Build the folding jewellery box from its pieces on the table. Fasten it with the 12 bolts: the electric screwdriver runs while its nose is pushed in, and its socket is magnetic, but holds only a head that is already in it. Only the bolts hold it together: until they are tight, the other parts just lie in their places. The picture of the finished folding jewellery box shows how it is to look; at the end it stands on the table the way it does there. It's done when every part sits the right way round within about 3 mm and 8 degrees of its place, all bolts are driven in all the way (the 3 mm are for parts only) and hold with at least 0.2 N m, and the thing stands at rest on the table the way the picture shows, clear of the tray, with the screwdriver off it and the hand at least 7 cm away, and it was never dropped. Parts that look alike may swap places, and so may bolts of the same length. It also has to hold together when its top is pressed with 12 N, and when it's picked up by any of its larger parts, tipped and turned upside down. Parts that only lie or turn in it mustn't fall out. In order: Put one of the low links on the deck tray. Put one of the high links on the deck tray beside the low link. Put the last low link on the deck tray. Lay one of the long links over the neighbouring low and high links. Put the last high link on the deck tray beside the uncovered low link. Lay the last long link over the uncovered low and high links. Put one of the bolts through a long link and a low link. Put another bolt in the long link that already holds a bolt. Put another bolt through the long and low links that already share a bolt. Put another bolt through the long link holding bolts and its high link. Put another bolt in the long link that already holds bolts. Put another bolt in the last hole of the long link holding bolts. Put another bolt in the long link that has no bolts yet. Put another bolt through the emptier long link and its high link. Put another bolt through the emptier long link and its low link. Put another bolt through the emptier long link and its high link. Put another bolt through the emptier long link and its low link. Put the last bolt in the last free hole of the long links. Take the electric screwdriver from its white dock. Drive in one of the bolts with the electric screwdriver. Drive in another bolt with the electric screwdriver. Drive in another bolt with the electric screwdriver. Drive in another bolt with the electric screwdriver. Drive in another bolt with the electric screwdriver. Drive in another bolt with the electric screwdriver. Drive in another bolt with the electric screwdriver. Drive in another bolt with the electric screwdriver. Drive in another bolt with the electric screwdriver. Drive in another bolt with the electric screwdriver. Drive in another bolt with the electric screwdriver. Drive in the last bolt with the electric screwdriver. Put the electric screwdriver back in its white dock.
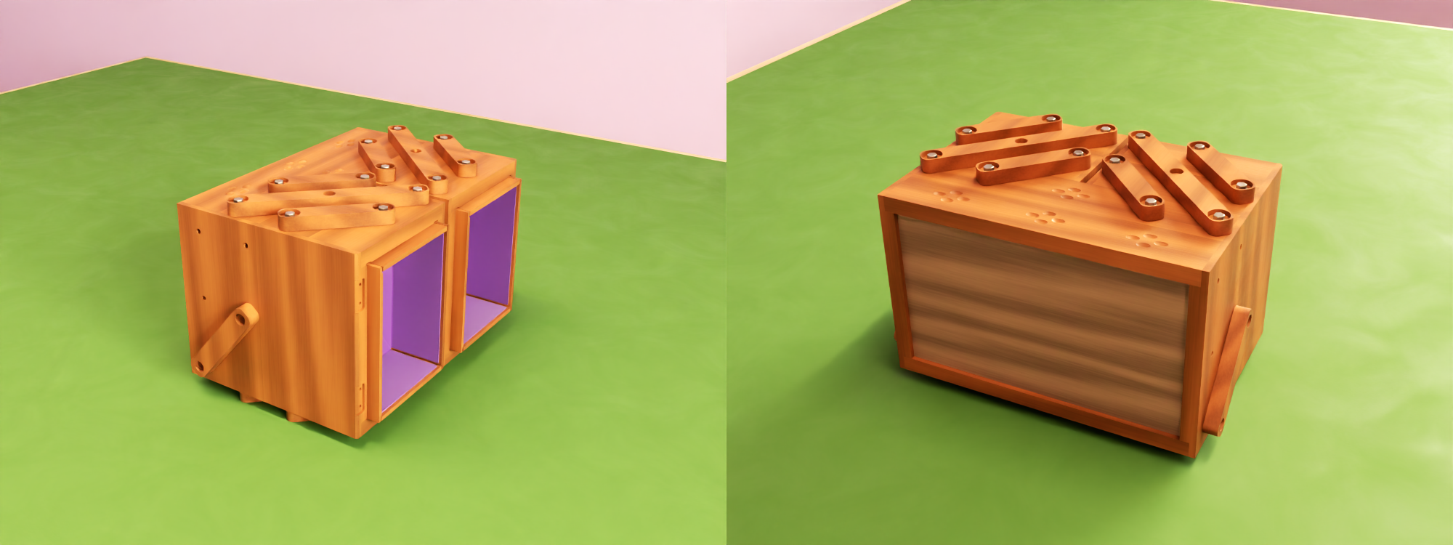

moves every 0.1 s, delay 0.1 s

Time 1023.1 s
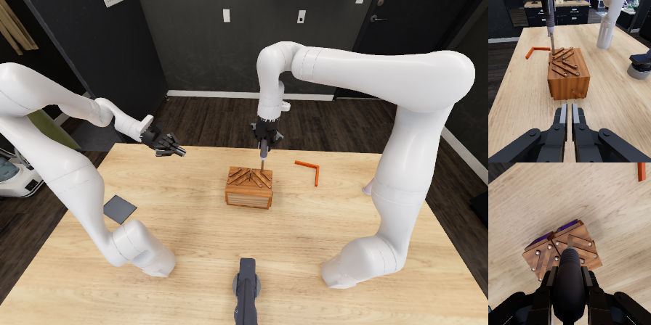C550 R520632377499600499584501445029e580540327 L436643381586546479476500403005e379552340

hold
hold
hold
R500504500
R500505500
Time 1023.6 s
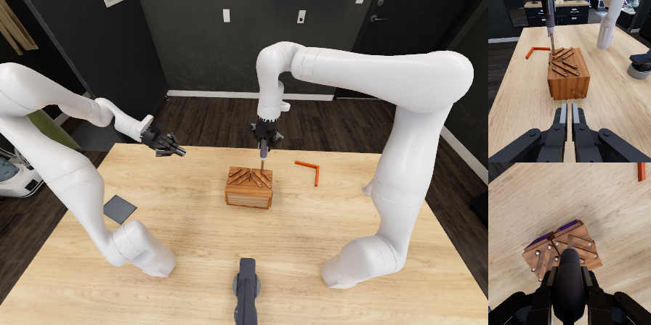C550 R520632378499600499584500445029e579540327 L436643381586546479476500403005e379552340

hold
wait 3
R500505500
hold
hold
hold
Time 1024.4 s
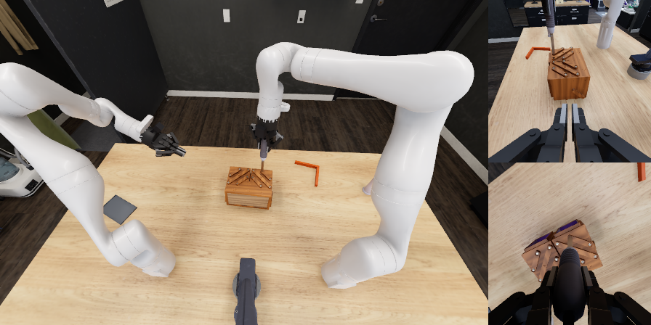C550 R520632377499600499584500445029e579540327 L436643381586546479476500403005e379552340

hold
R500505501
hold
hold
hold
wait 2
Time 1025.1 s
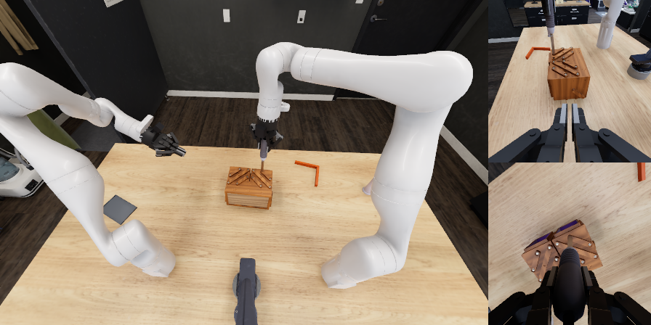C550 R520632377499600499584500445029e579540327 L436643381586546479476500403005e379552340

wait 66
R501501501e504501502
R501497501
R501495500
R501492500
R500486499
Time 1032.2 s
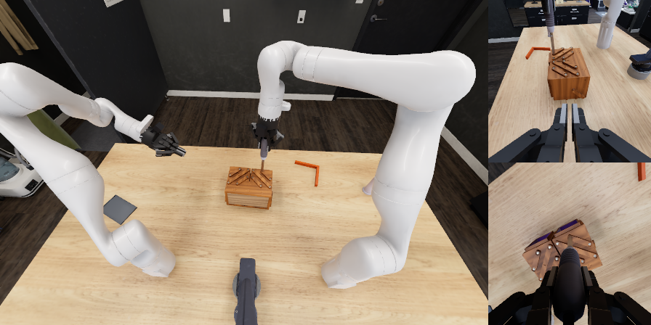C550 R520631377498600499584501445029e581540327 L436643381586546479476500403005e379552340

R502483500
R515483499
R530482500
R544486500
R551493499
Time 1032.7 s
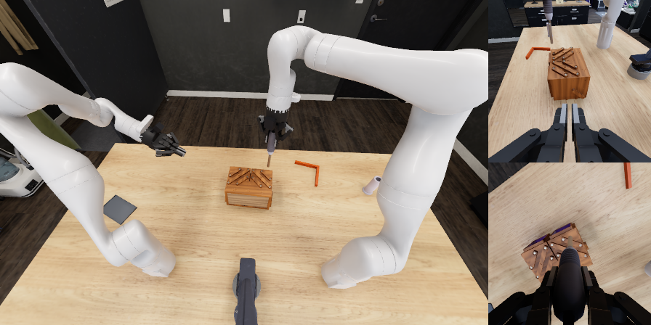C550 R531622377499600500584501446029e586537319 L436643381586546479476500403005e379552340

R554498498
R554499498
R553500497
R553500496
R553498496e511496480
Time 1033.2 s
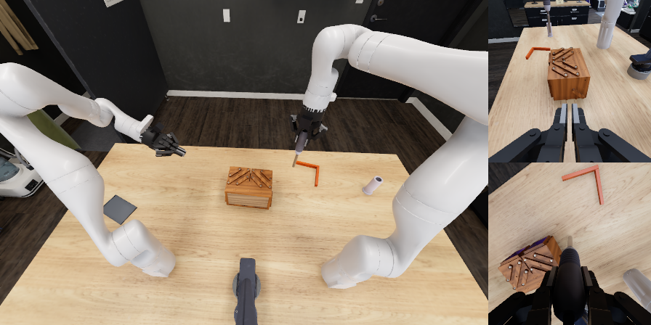C550 R559622376498600499584501445029e593533305 L436643381586546479476500403005e379552340

R554497497
R554498498
R555500499
R555500500499500500500
R555500500
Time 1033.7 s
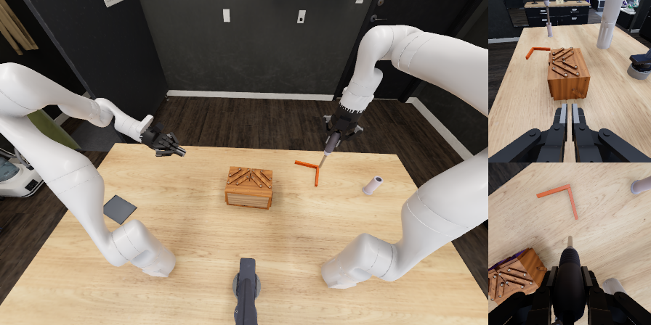C550 R588622375498600499584501446029e597532297 L436643381586546479476500403005e379552340

R555500499
R555501498
R556502497
R556503497
R555501498
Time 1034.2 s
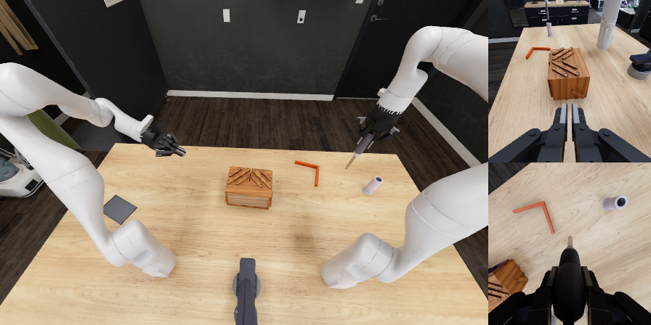C550 R618623374498600499584501446029e603533298 L436643381586546479476500403005e379552340

R554501500e523506509
R554503499
R554509497
R552515497
R546521497
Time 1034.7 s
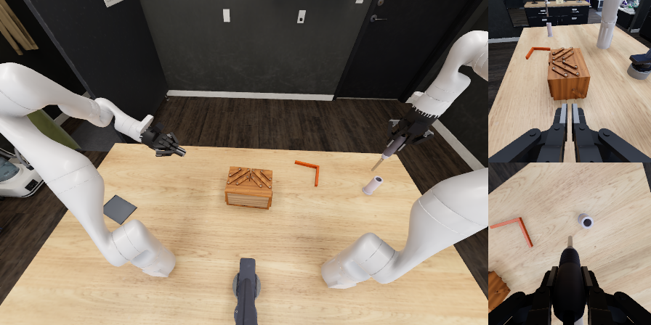C550 R646627373498600499584501446029e616536303 L436643381586546479476500403005e379552340

R533532498
R520544499
R508552501
R502553501e516509510
R498546502
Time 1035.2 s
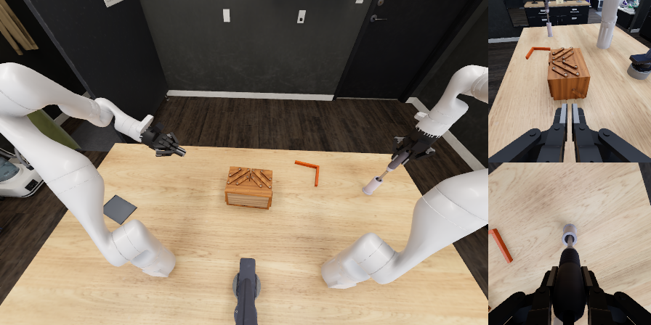C550 R657650372498600498584501445029e625541308 L436643381586546479476500403005e379552340

R498537501
R499525501500500500500
R499518500
R499511499
R499506499
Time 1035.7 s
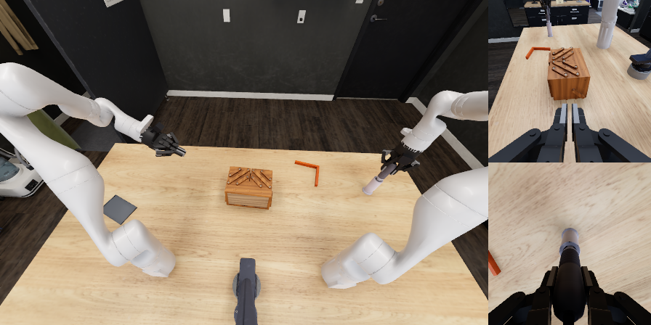C550 R656664372498600498584501445029e630544312 L436643381586547479476500403005e379552340

R500503500
hold
hold
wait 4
R500499500500500500521
R500500500
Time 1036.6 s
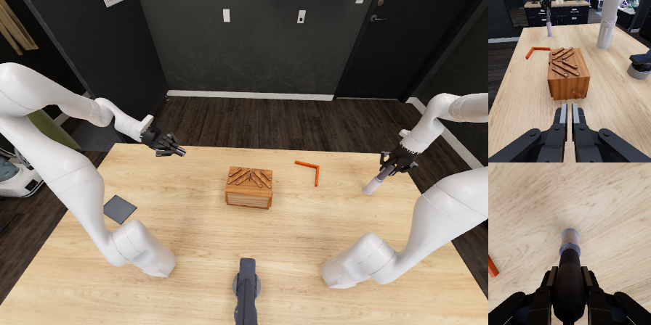C550 R656665372498600498584501445029e630544312 L436643381586546479476500403005e379552340

hold
hold
hold
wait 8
R500498500
R500493499
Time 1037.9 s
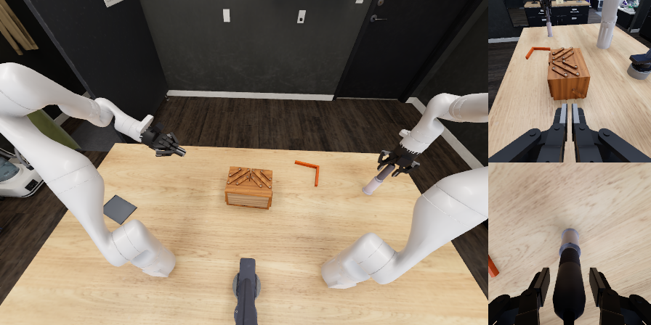C550 R656665372498600498584501445050e630544312 L436643381586546479476500403005e379552340

R500485500
R501473500
R501463500
R501458500
R500461500
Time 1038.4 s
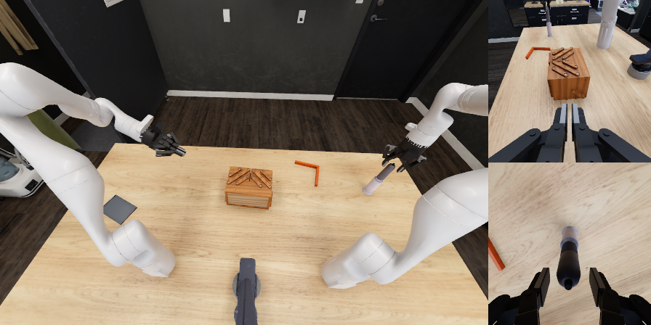C550 R657652372498600498584501445050e625541308 L436643381586546479476500403005e379552340

R500471500
R500483500
R499494501
hold
hold
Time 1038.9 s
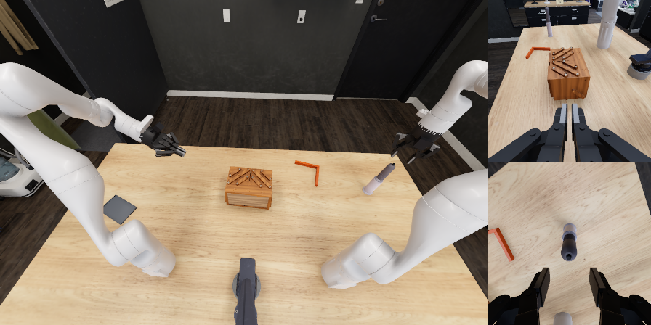C550 R656641372498600498584501445050e623540306 L436643381586546479476500403005e379552340

hold
hold
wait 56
L500500500500500500540
L500500500500500500540
L500500500500500500540
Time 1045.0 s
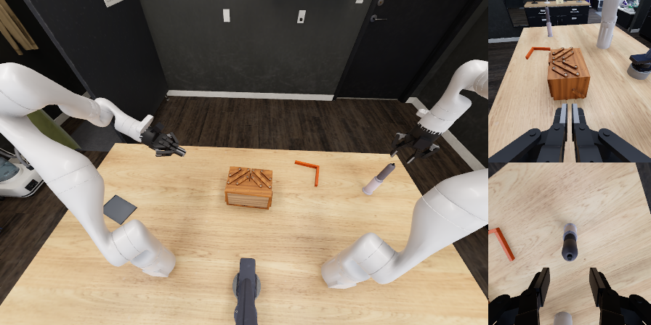C550 R656641372498600498584501445050e623540306 L436643381586546479476500403019e379552340

L500500500500500500531
hold
hold
hold
hold
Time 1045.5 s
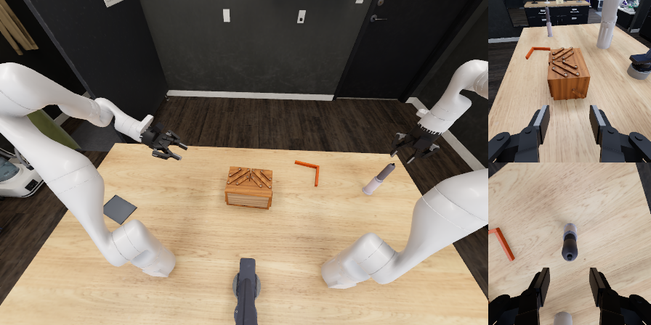C550 R656641372498600498584501445050e623540306 L436643381586546479476500403050e379552340

hold
hold
hold
hold
hold
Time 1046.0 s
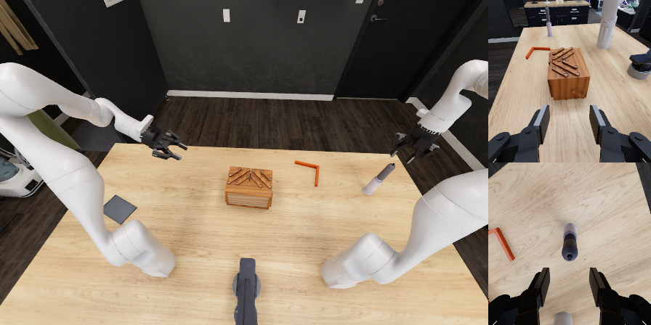C550 R656641372498600498584501445050e623540306 L436643381586546479476500403050e379552340

hold
hold
hold
hold
hold
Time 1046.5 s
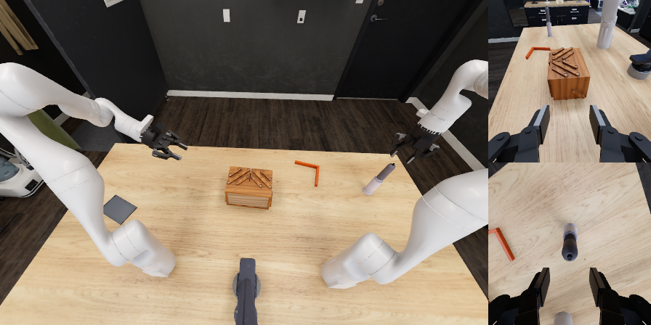C550 R656641372498600498584501445050e623540306 L436643381586546479476500403050e379552340

done
